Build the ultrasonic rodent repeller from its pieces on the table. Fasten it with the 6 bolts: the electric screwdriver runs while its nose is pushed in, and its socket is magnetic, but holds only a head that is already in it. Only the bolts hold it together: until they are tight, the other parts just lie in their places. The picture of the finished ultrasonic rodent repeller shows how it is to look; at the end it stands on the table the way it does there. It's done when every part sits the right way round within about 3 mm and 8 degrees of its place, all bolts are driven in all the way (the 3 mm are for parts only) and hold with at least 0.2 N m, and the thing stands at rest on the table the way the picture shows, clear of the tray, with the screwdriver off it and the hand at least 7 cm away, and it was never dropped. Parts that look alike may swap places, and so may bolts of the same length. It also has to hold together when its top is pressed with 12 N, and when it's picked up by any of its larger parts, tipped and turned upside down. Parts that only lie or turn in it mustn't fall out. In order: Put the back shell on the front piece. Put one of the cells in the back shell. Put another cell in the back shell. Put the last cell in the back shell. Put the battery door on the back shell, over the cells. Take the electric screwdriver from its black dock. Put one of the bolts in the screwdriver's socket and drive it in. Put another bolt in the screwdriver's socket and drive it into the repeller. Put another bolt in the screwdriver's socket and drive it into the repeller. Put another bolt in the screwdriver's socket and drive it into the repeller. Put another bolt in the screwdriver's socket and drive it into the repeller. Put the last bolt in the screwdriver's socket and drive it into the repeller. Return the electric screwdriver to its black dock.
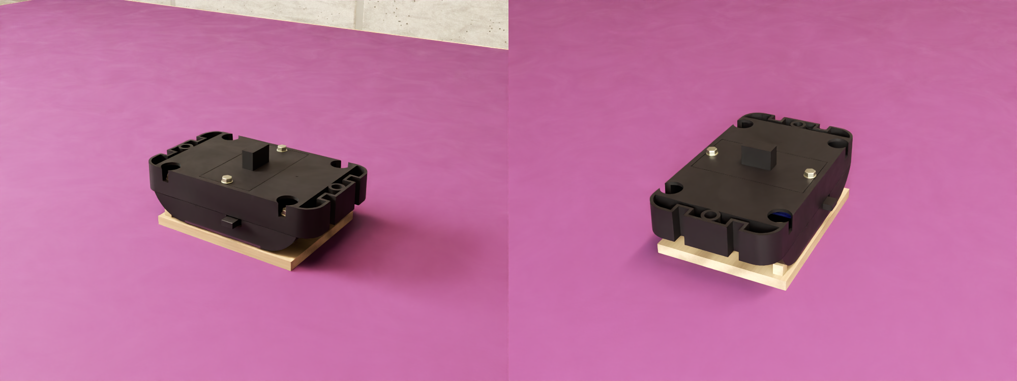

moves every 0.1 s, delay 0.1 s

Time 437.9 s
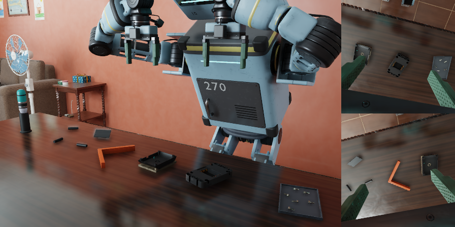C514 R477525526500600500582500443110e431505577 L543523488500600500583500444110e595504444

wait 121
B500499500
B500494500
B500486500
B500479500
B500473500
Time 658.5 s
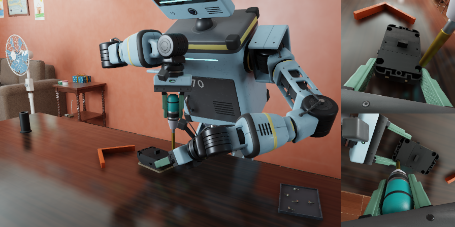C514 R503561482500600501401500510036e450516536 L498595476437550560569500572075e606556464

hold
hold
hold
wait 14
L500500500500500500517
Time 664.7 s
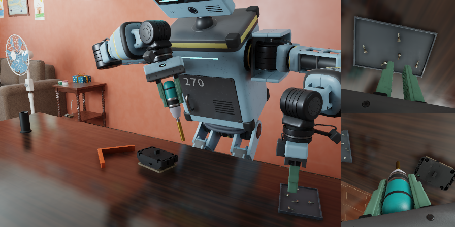C514 R504549470525594478405528512036e443517540 L578593424500600500461500408017e639523468

hold
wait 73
L500500500500500500492
L500503500
L500508501
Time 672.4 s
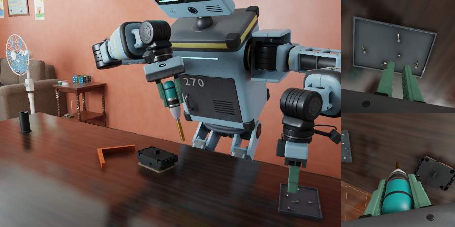C514 R504549470525594478405528512036e443517540 L578593424500600500461500408009e639523468

L500512501e499500499
L500514501500501500500
L500512501
L501509502
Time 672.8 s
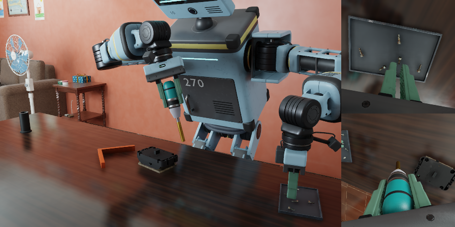C514 R504550470525594478405528512036e443517540 L578597425500600500461500408009e639523467

L501507501
L500505500
L500503499
L500502500
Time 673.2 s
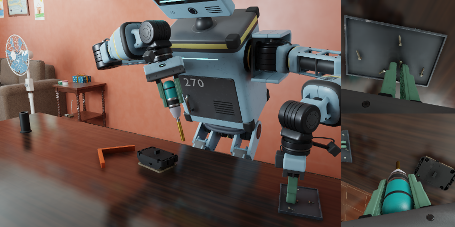C514 R504549470525594478405528512036e443517540 L578601425500600500460500408009e638524467

hold
hold
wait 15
L500500500500500500491
hold
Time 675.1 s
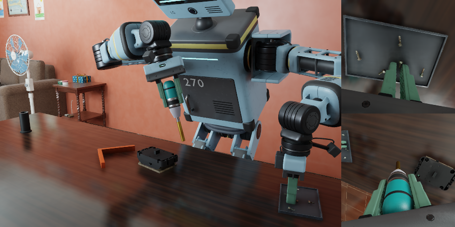C514 R504549470525594478405528512036e443517540 L578601425500600500460500408009e638524467

hold
hold
hold
L500496500501506502500
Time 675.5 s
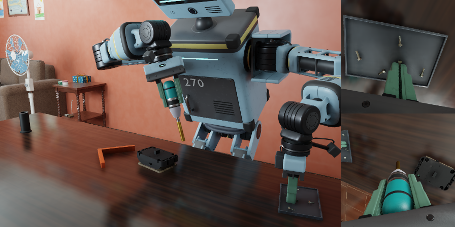C514 R504549470525594478405528512036e443517540 L578601425500600500460500408002e638524467

L499490501502513503500
L498483501504522505500
L496478502505528508500
L493476505504531509500
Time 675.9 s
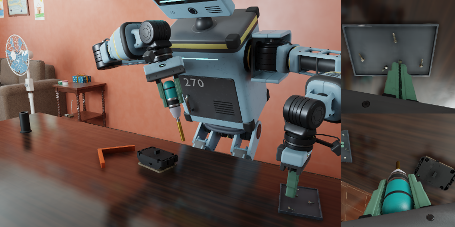C514 R504549470525594478405528512036e443517540 L577596425495600505439501421002e639524468

L488477507503532510500
L486482509503532511500
L485488508502531511500e497496498
L485493508501531512500
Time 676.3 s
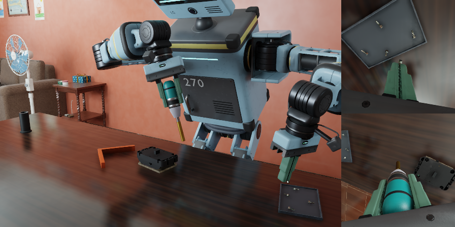C514 R504549470525594478405528512036e443517540 L572587428484598514410492457002e640522468

L485494508500531513500
L483497511499531514500
L480497512498531515500
L478499513498530516500
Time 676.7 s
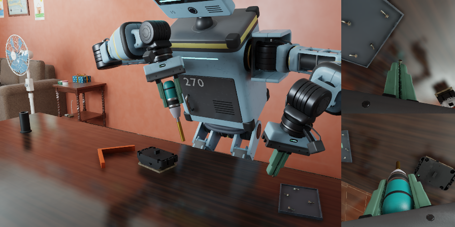C514 R504549470525594478405528512036e443517540 L565585432474594524404473501002e639522467

L477498512497529516500
L476498512496529517500
L475497512495529518500
L476497512495528518500
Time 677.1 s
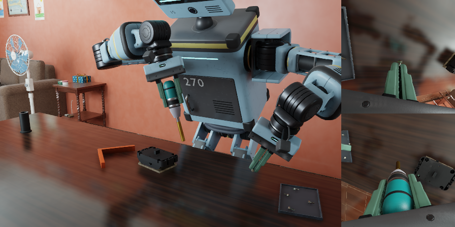C514 R504549470525594478405528512036e443517540 L555584438465588533422453542002e636525466

L477497513494527519500e492504496
L477497513493526520500
L477497513492526520500
L477498513492526521500
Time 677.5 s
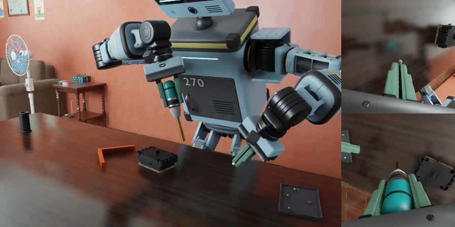C514 R504549470525594478405528512036e443517540 L545583443456580541461441571002e632527464

L477497512491524521500
L477497512490523522500
L477497512490523523500
L476497512490522523500
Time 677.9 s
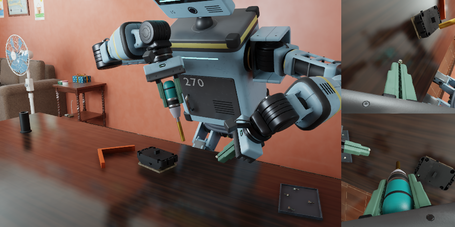C514 R504549470525594478405528512036e443517540 L535582449448570549508447585002e628532463

L476498512489521524500
L477498512488520524500e490511498
L478497512487519525500
L481497510487518524500
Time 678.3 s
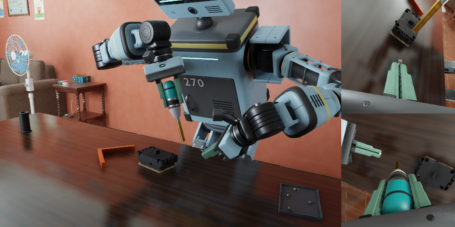C514 R504550470525594478405528512036e443517540 L525581454442559556550472582002e623537462

L484498510488516523500
L483499512492510516500
L481501515
L483501513
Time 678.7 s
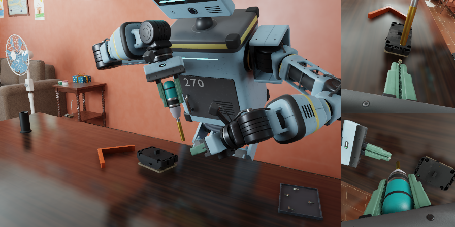C514 R504549470525594478405528512036e443517540 L517580459437550559569500573002e620543462

L489501509500500500500
L495500504
hold
hold
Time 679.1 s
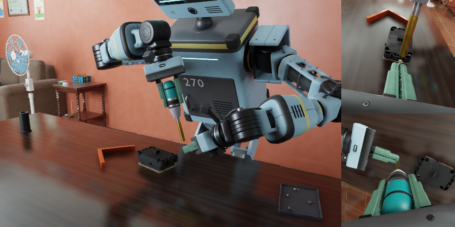C514 R504549470525594478405528512036e443517540 L513580462437550559569500573002e617544462

hold
L500499500
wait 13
R500500499
R500501498
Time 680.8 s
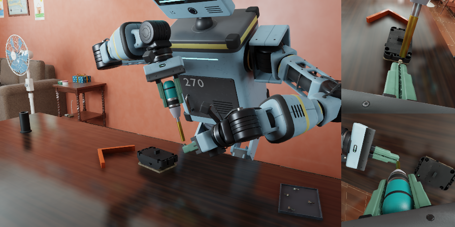C514 R504549470525594478405528512036e443517540 L513580462437550559569500573002e617544462

R501503499
R501503499
hold
R500501500
